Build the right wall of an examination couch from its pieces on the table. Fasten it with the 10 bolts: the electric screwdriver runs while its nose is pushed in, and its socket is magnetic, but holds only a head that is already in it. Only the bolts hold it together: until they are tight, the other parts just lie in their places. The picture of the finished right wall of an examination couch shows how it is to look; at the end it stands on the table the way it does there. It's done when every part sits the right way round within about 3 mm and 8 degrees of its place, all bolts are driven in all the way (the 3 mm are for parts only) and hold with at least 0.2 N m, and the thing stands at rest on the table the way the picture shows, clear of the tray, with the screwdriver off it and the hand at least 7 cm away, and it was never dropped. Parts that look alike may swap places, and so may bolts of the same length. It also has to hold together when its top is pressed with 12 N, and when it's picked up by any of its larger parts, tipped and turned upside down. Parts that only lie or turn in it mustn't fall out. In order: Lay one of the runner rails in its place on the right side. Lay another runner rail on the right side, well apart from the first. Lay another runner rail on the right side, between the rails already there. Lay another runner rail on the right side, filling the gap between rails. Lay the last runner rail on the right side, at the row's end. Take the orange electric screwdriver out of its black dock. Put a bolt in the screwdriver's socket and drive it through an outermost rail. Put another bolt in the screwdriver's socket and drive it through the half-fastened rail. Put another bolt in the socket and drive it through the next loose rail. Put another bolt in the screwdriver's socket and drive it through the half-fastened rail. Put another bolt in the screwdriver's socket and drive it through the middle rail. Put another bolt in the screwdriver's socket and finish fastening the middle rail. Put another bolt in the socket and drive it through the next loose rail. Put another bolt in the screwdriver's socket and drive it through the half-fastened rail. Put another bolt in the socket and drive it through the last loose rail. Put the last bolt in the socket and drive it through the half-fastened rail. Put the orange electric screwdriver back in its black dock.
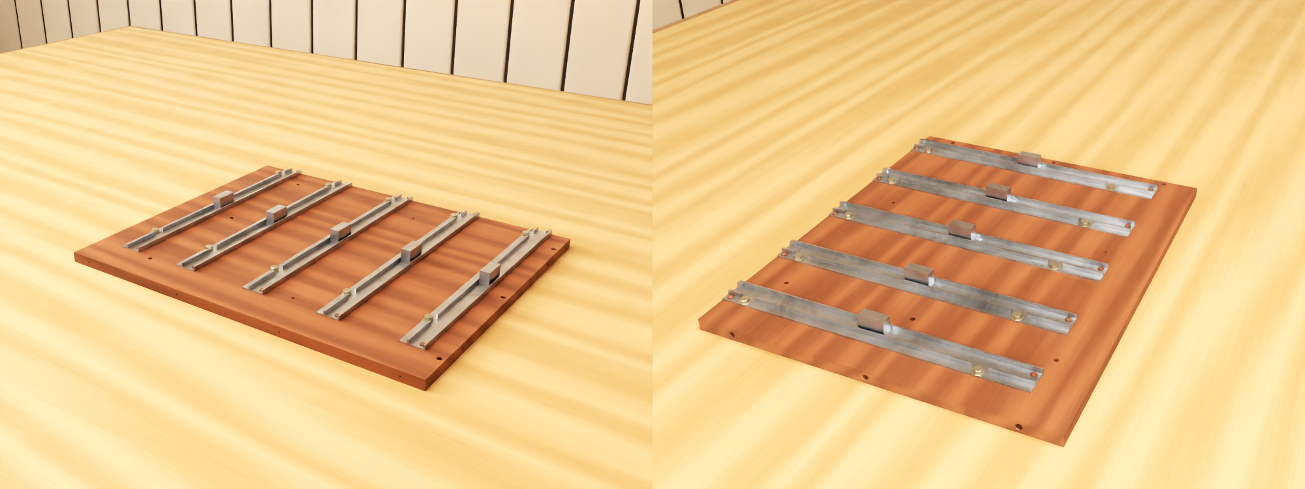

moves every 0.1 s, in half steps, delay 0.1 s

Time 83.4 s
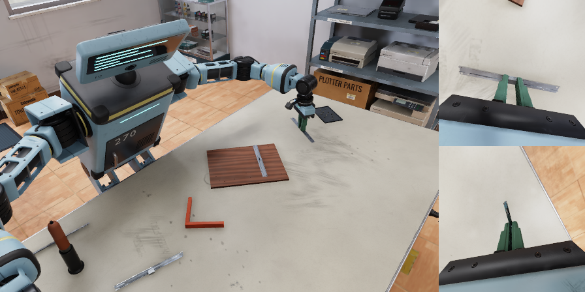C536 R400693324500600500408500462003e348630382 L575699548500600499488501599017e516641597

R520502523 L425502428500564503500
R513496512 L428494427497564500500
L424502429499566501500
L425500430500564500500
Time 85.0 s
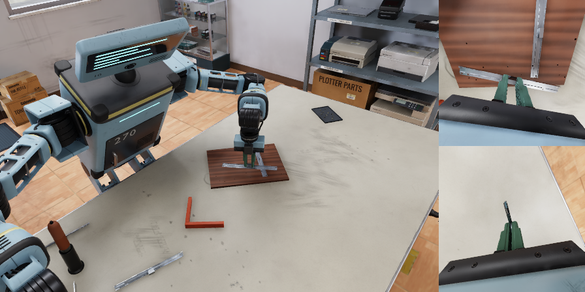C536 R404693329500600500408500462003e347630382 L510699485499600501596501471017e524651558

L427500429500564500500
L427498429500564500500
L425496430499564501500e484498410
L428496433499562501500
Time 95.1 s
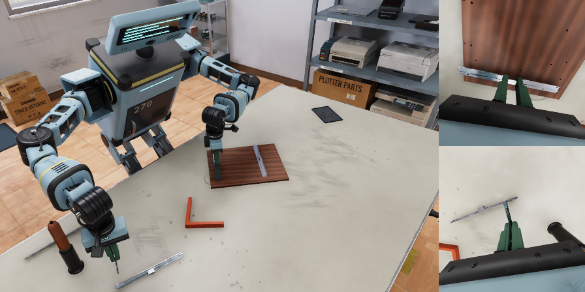C536 R410693385500600500408500461003e354630438 L481708508500600502510502401017e519656575

L499510499
L500508500
L500508500
L500506500
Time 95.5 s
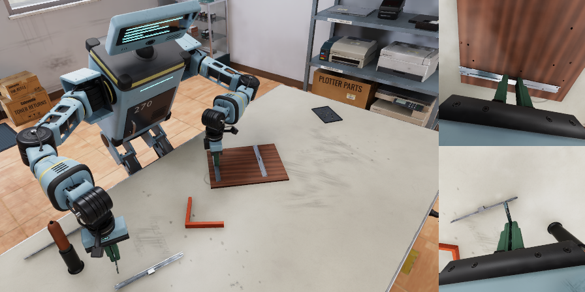C536 R410693386500600500408500461003e354630438 L481710508500600501510501401017e519657575

L500506500500500500500
L500506500
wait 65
R503500505499488501500 L500504500
R509500514497470506500 L500502500499500501515
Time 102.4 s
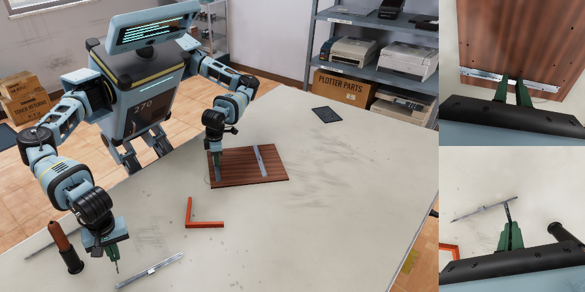C536 R410693386499600500409499458003e354630438 L481710508500600501510501401017e519657575

R514500523495452509500 L500500500499500501513
R522500533492438512500
R529500542489432512500
R537500549488430511500e497488500 L500498500
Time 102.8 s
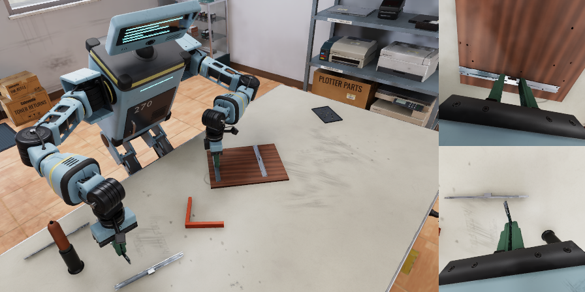C536 R416694395493599490441488420003e353629438 L481710508500600501510501400030e519658576

R540502555488428508500 L500490500e501492499
R543500557486428506500 L501478501
R546500557486428504500 L500474500497490500500
R543506557486428504500 L497486500497472503500
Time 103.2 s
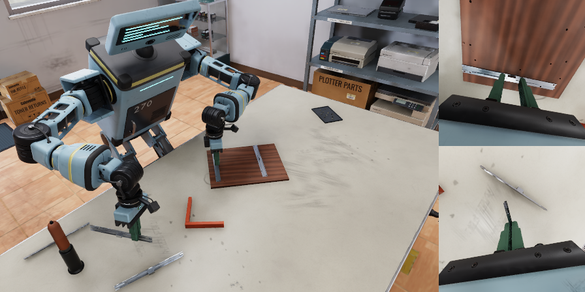C536 R424694406497597478486477404003e353626439 L481707508500600500513500401030e520656576

R544500556484430499500 L498484493495452509500
R547500558484430497500 L499482489494436513500
R549500560486428495500 L502478483494430513500
R547500561487428494500 L503476476495428514500
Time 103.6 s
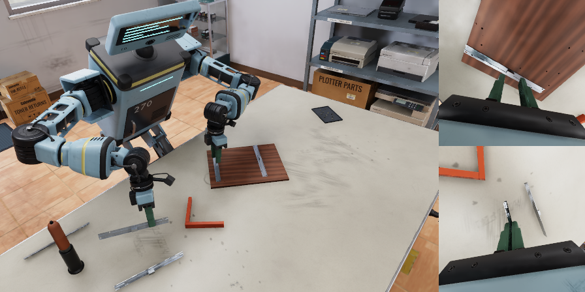C536 R434694419513594469537466414003e351627439 L481703506493600494554499416030e520658578

R547500561487430491500e490502502 L504474471495428517500
R549500563488430489500 L504474469497428519500
R550500564489428488500 L504476469498428520500
R547504567492428488500 L504480469500430521500
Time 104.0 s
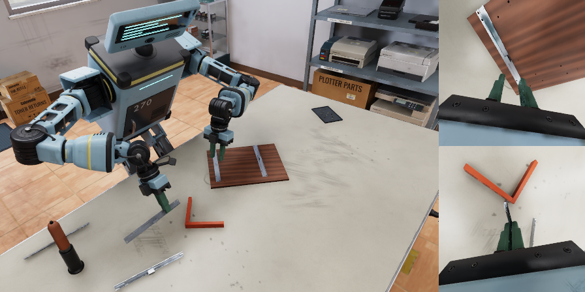C536 R444694432537589474573455449003e349628439 L482697499485598486590507457030e519659577

R546500568495428485500e497502500 L505476467501430523500e500506492
R546500571496428483500 L505476467503430524500
R546498571498428482500 L507476468504430525500
R545496573499428483500 L507476468506432527500
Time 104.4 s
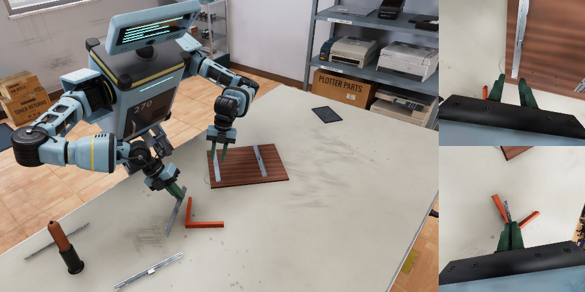C536 R454694448556583497583444494003e350630439 L484692492478595477596525509030e518661575

R540500569502430486500 L507482468507434528500
R536498562505434486500 L507482468507438528500
R530498556505438486500 L504482469507440528500
R525498552505438486500e533542500 L503482467509438529500
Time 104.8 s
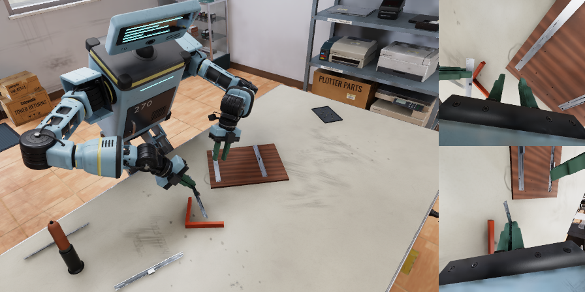C536 R462694462558576529569435532003e356633438 L485688485470591470574542553030e515663573

R519498544506442487500 L502482464512436532500
R515500535507454490500 L502482462513436533500
R510500522505468494500 L501486463513438536500e491504484
R505498510 L498488463515438537500
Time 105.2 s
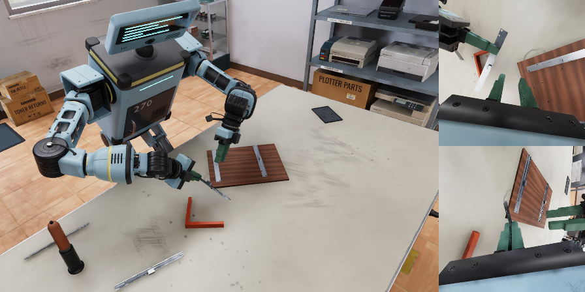C536 R466694469550570551549429550003e363641438 L485684477464586463528548583030e512663569

L494494462516440539500
R500498500499500499500 L489500461516440539500
L488508465518440540500
L486512471519442541500
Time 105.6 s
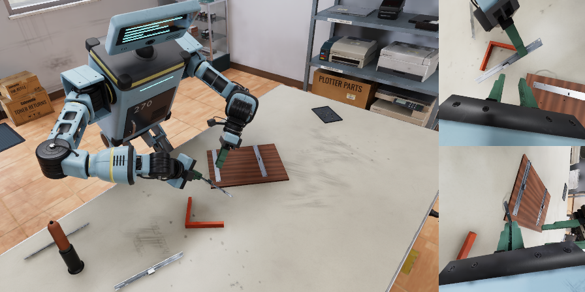C536 R466694470549570552548428550003e363642438 L483684469458579456474536590030e508666565

L483516477519446541500
L483516482521450540500
L488512486519456536500
L491510489514466529500
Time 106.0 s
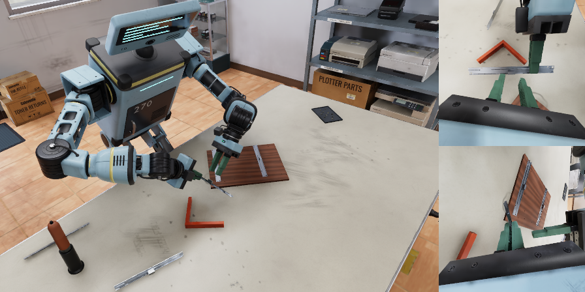C536 R466694470549570552548428550003e363642438 L480687465453573450435509575030e504672564

L495508493510478519500e497510503
L497502497505490510500
L500500500
hold
